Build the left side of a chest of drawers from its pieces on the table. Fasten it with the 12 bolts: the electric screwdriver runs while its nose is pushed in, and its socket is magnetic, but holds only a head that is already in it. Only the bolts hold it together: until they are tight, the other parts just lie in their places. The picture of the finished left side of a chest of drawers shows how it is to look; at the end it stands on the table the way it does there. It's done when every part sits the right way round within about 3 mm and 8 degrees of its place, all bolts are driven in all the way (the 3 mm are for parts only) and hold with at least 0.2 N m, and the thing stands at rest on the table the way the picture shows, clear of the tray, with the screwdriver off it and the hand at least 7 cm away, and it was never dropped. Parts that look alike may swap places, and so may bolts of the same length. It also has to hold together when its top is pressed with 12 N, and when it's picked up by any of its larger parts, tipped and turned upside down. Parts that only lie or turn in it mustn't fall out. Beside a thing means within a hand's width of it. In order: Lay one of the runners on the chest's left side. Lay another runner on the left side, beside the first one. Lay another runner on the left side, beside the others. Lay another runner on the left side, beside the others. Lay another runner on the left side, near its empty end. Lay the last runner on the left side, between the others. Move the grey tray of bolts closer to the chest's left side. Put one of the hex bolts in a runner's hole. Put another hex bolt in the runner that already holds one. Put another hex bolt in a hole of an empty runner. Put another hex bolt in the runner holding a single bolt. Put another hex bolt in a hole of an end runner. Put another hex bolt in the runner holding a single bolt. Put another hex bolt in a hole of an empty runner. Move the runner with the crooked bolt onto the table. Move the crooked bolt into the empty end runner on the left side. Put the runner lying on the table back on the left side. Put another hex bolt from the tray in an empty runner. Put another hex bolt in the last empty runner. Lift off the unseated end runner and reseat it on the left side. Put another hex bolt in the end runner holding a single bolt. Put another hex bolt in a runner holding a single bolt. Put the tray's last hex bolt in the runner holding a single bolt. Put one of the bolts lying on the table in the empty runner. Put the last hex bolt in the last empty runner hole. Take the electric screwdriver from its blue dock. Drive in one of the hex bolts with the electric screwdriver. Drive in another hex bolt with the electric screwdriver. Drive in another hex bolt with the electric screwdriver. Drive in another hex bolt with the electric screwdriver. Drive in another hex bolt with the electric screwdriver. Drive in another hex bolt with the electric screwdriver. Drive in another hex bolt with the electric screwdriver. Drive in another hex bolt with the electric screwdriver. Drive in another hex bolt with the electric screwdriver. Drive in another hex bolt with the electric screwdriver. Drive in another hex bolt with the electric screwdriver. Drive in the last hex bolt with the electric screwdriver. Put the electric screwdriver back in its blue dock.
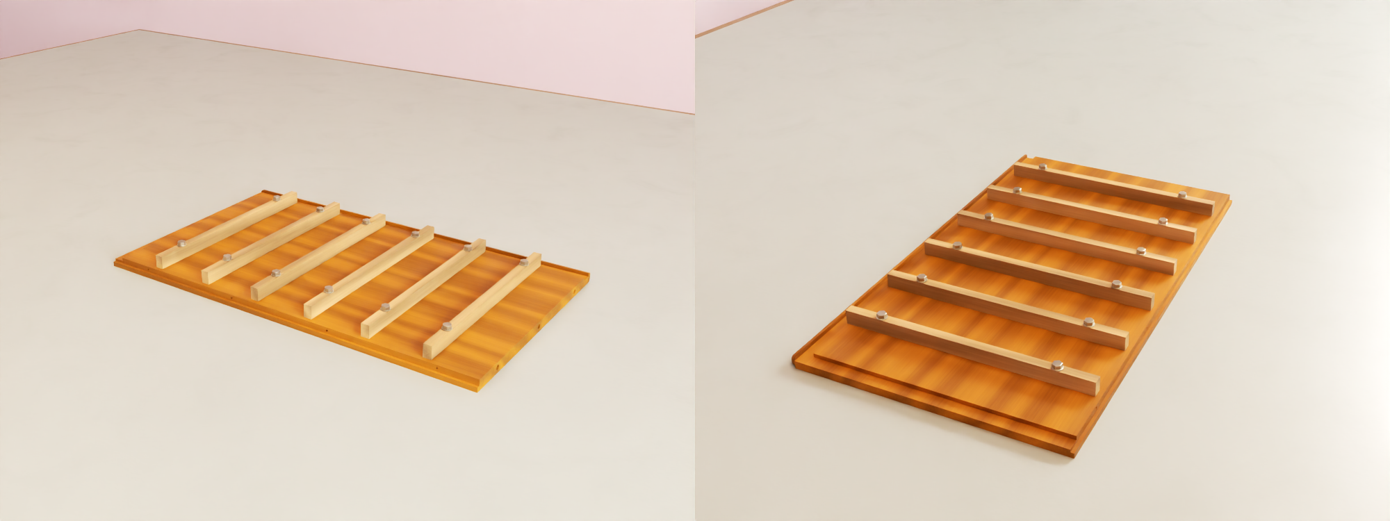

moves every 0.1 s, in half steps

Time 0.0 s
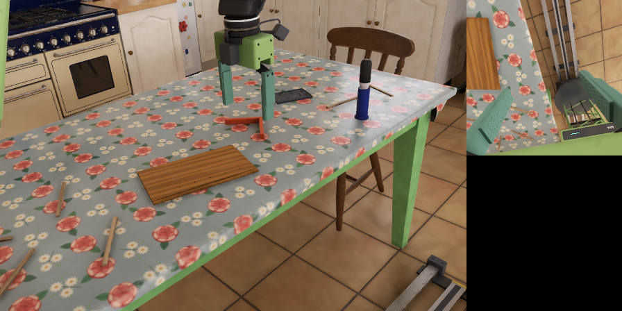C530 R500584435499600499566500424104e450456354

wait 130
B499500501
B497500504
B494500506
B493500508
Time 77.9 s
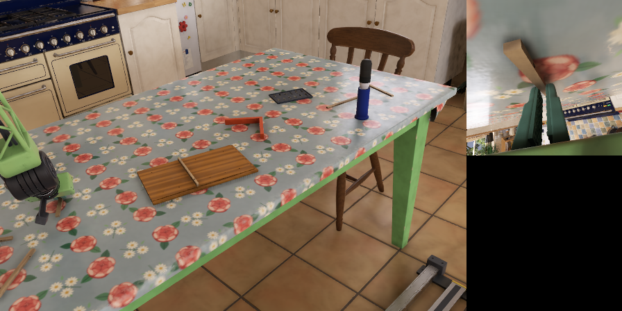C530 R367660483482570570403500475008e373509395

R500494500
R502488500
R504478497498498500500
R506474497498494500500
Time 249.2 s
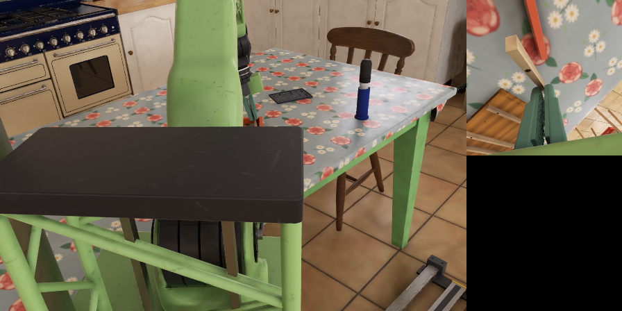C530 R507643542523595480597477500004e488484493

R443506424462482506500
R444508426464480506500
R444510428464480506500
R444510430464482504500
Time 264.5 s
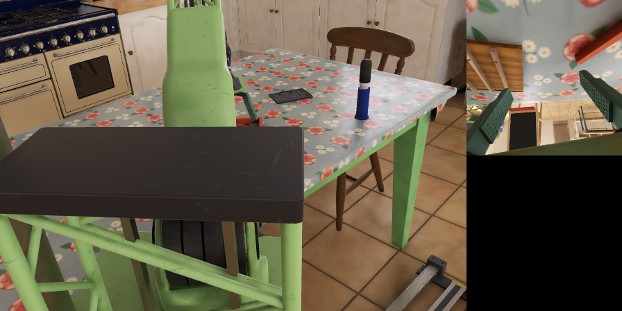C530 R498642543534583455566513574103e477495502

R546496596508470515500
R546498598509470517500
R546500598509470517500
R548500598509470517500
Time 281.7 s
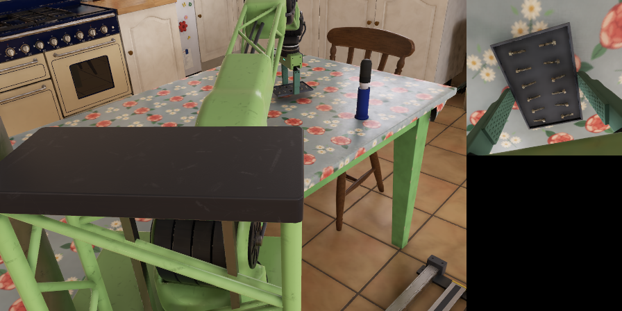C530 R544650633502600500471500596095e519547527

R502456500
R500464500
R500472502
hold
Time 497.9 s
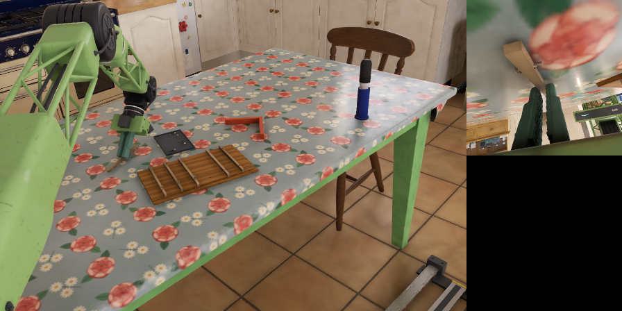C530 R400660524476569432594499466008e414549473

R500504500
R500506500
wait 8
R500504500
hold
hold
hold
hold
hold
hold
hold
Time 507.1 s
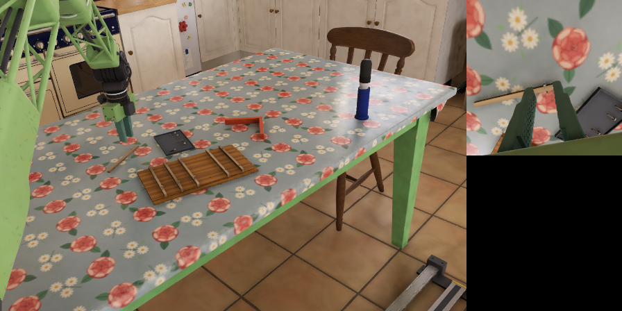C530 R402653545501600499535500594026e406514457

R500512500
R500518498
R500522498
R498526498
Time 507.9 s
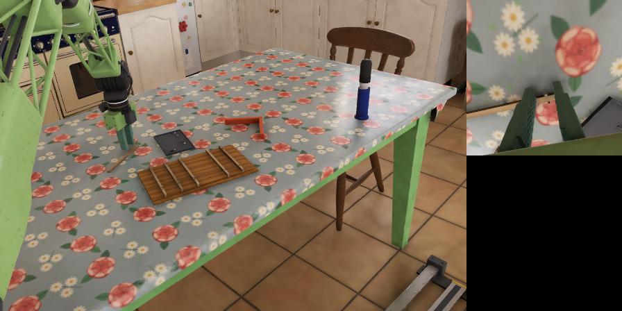C530 R402660544501600499535500594026e406518459

R500502500
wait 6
R500504500
R500506500
R502506500
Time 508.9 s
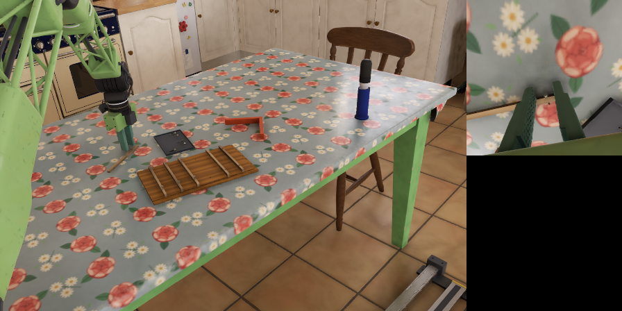C530 R402661544501600499535500594026e406519459

R502504500
R500506500
R500506500
R500506500
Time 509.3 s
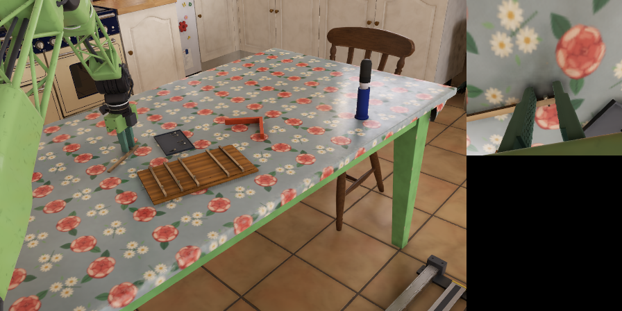C530 R402662544501600499535500594026e406519460

R502504500
R500506500
R500506500
R500506500
R500508500
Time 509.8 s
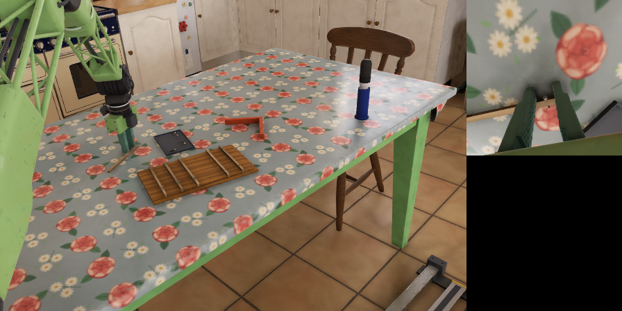C530 R402663544501600499535500594026e406520460

R500510500
R500508500
hold
hold
R500506500
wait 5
R500506500500500500490
R500506500500500500490
R500504500500500500480
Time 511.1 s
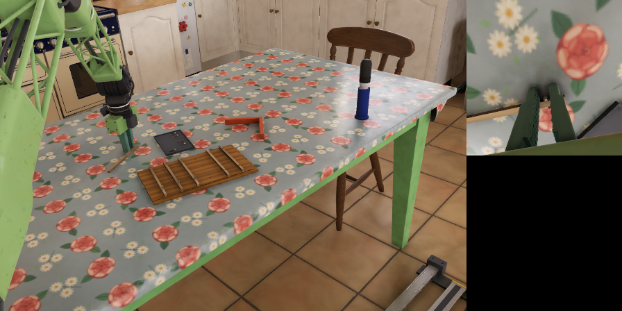C530 R402663544501600499535500594016e406520460

hold
hold
hold
hold
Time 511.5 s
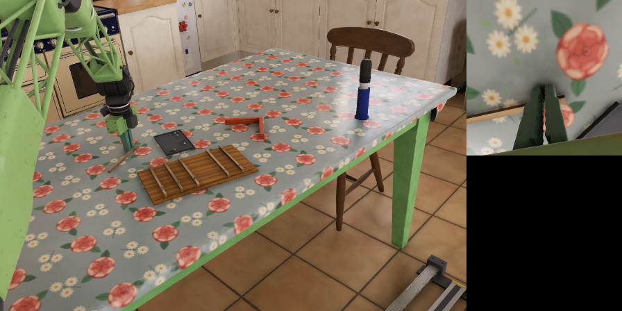C530 R402664544501600499535500594006e406520460

hold
hold
hold
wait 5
R498500500
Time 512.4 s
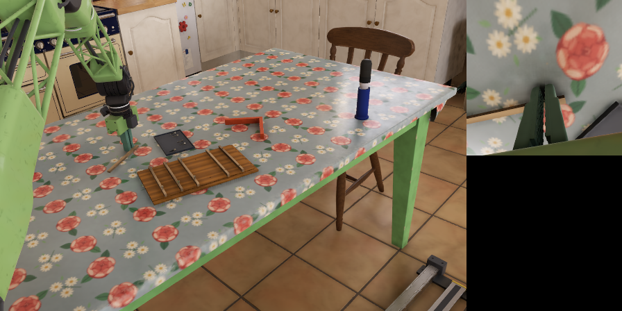C530 R402663544501600499535500594006e406520460

R494500503
R490502504
R488502504
R486500504
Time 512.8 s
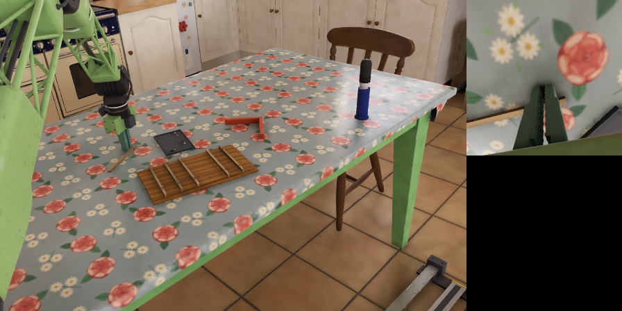C530 R400664545501600499535500594006e405521460

R486500504
R487500506
R491500506
R492500503
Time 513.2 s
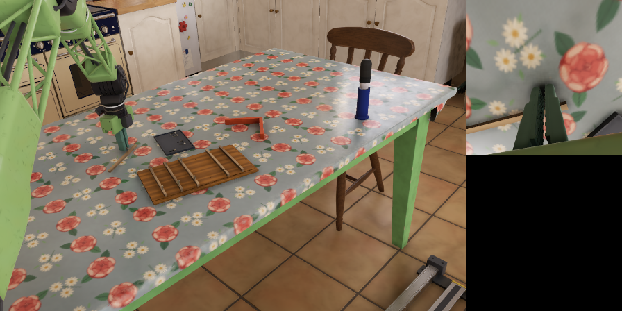C530 R398663546501600499535500594006e403522461

hold
R498500500
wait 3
R500500500500500500539
hold
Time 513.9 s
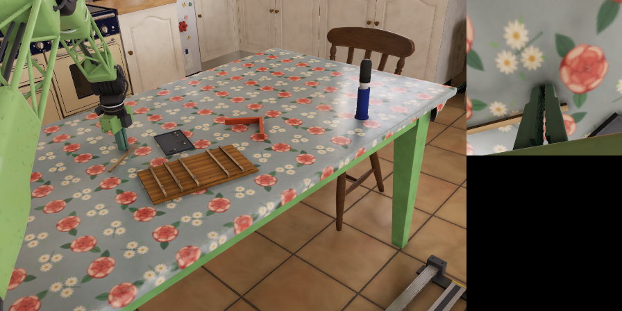C530 R397663546501600499535500594009e403522461

hold
hold
hold
hold
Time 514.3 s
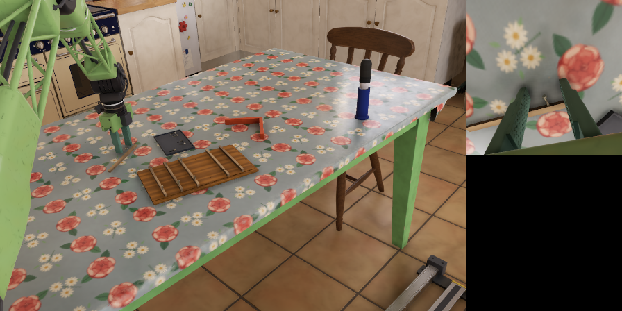C530 R397662547501600499535500594044e403521460

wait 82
R498508498
R498504498
R498492498
R500476498
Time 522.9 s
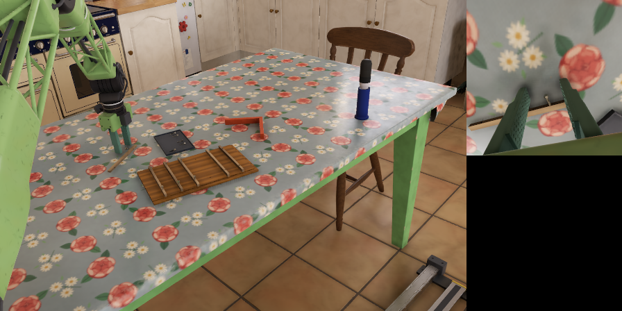C530 R397662546501600499535500594045e403520460

R500460500500500498500
R500454502499500494500
R498462502496500490467
R498474500491500483500
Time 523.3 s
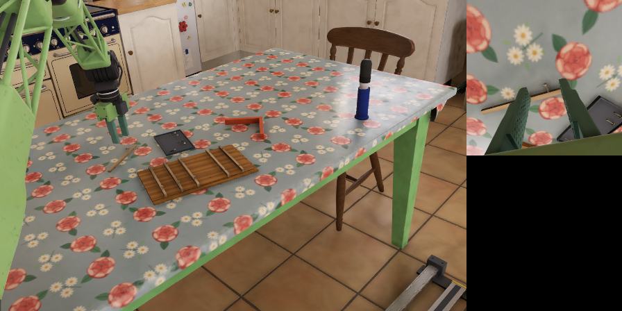C530 R397652546506600497535500594036e402516458

R496488501488502476500
R496498503487502470500
R498504502486502466500
R498506502486504464500
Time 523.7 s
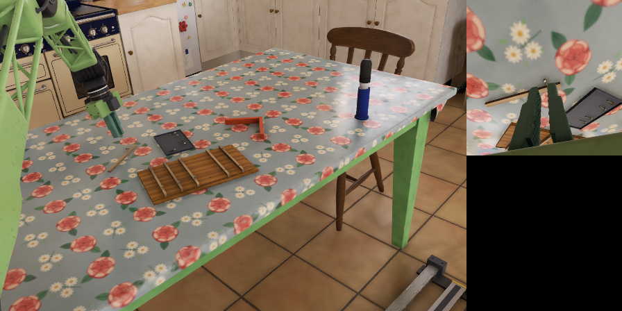C530 R396651547528595488537501593012e393522460

R498504500486504464500
R498502500486502464500
R498502502486502464500
R496502503484504464500
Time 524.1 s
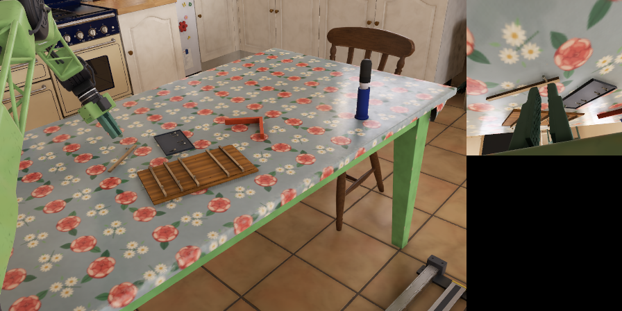C530 R396652547550583478539501592012e384534464

R496504503484504464500
R496504503486502464500
R494502503486502464500
R496500503487502468500
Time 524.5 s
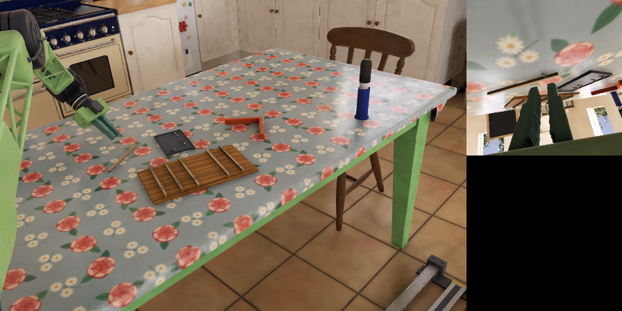C530 R395652548569566469541500591012e376550469

R496500503490502475500
R496500501493502483500
R498500500496500490500
R500502500497500494500
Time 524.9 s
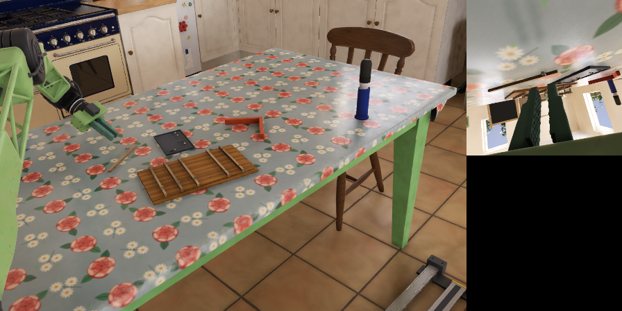C530 R394652548575557466542499591012e372559470

hold
hold
hold
hold
hold
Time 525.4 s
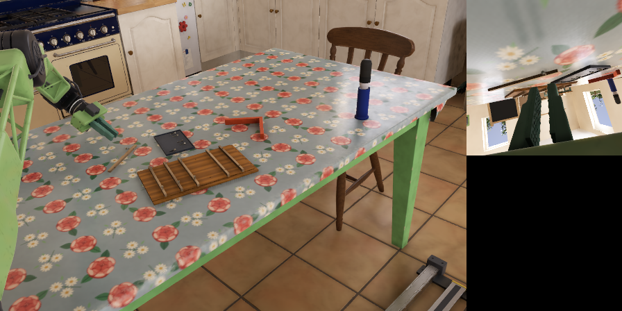C530 R394652548575556465542500591012e372560471

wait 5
R502500500
R502498500
hold
hold
R502500500
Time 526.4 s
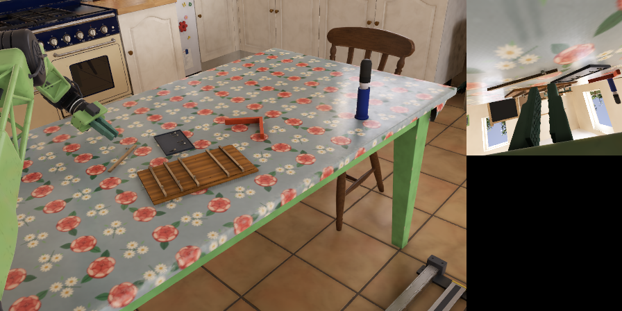C530 R394651548575556465542500591012e372560471

hold
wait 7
R500500500500500500540
R500500500500500500540
R500500500500500500540
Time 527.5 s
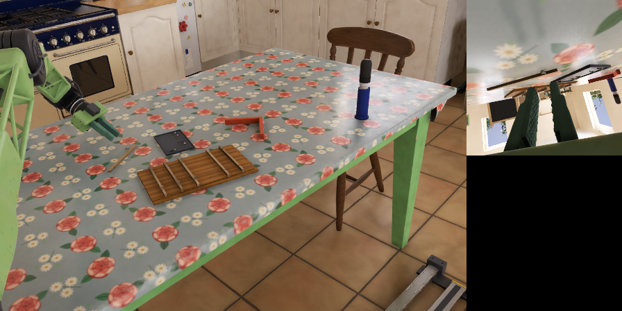C530 R395651548575556465542500591025e372560471

R500500500500500500540
R500500500500500500530
hold
hold
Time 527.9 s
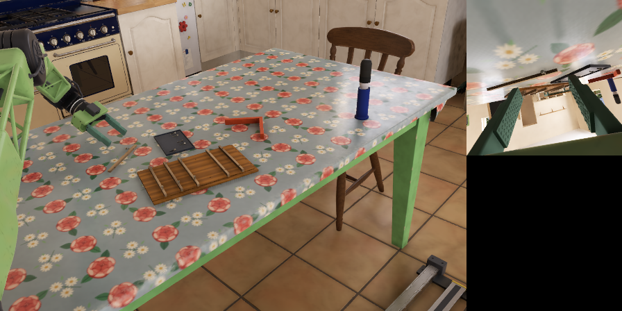C530 R395651548575556465542500591070e372560471

hold
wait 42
R500496500
R500488500
R502482500500496500500
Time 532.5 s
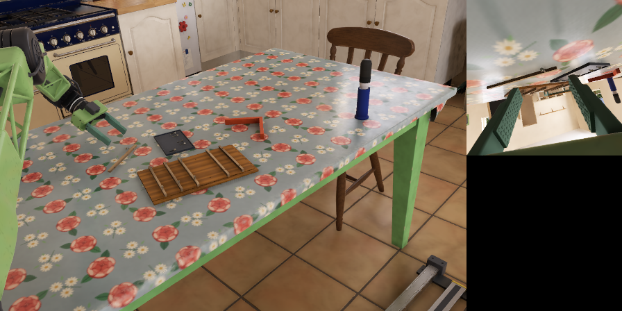C530 R395650548575556465542500591070e372559470

R508478501500492500510
R518472501500486500500
R529470504500480500500
R537468504500474500500
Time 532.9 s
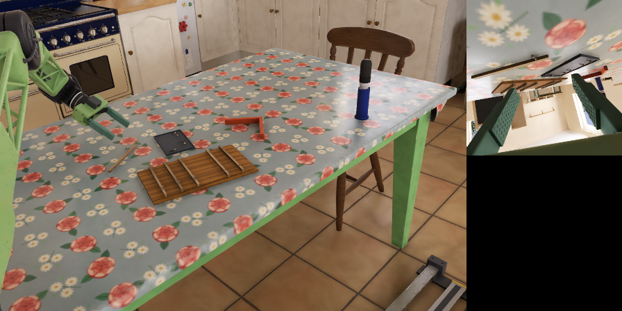C530 R399644548579556474531500595080e373550468

R541474506500470500500
R539478502500470502500
R533482501500474502500
R524488500500482500500
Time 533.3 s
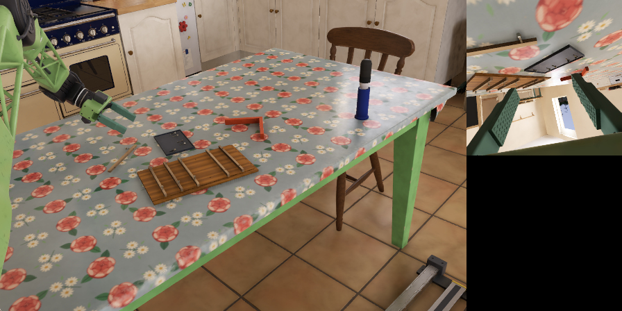C530 R407640549582556491511500599080e377536464

R516492501500488500500
R509494503
hold
R500502500
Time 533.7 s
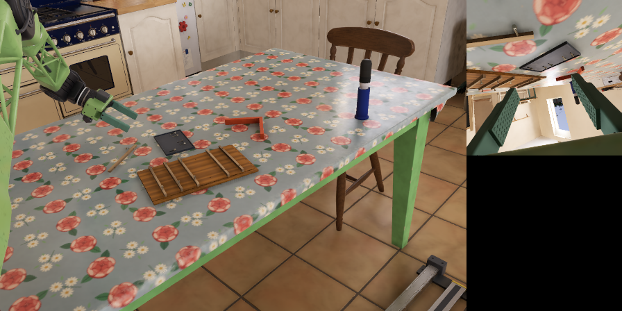C530 R409639549582556494508500600080e378533462

hold
hold
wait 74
R498502498500502500460
R495506497500506500460
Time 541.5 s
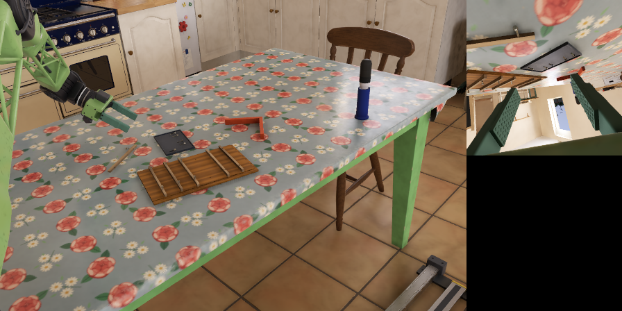C530 R409639549582556493509500600069e378533462

R491516495500514500460
R484528490500522500460
R478538489500528500464
R474544488500532500500
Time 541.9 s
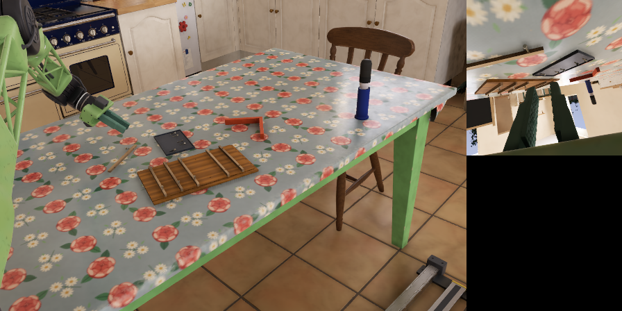C530 R405645547580557479525500597012e377541466

R474546490500532500500
R478544491500526498500
R485534494500518500500
R489524498500510500500
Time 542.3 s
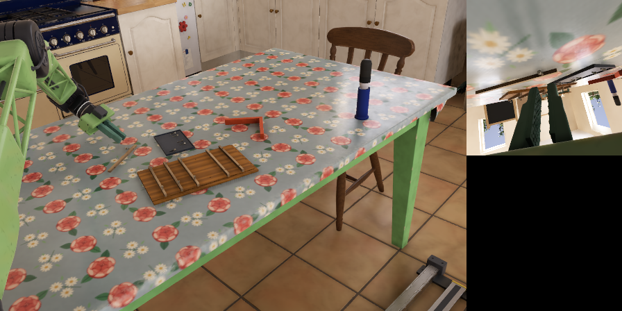C530 R401653545576556467541500591012e376555470

R496514499
hold
hold
hold
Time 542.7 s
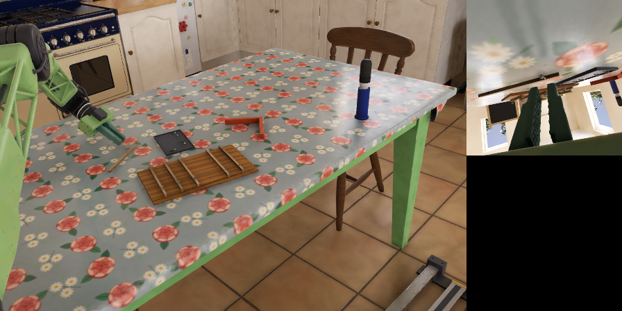C530 R400655545575556465542500591012e375557471

hold
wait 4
R504502497
R510506496
R513510494
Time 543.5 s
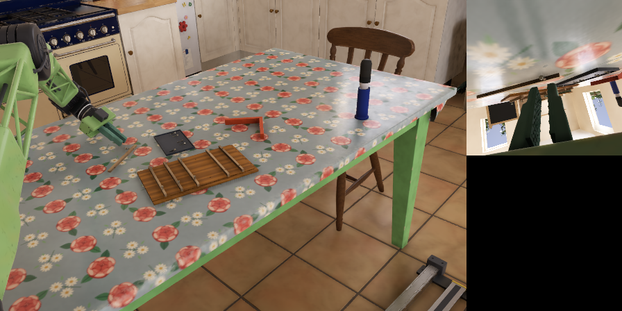C530 R402656545575556465542500591012e376557471

R513514494
R511512494
R508512497
R504510499
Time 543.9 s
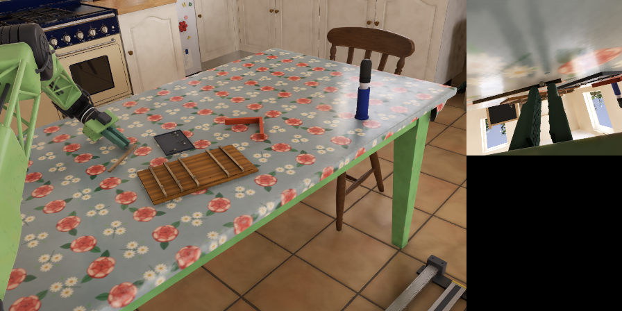C530 R404658544575556465542500591012e377557471

R502508500
R502506500
hold
R500502500
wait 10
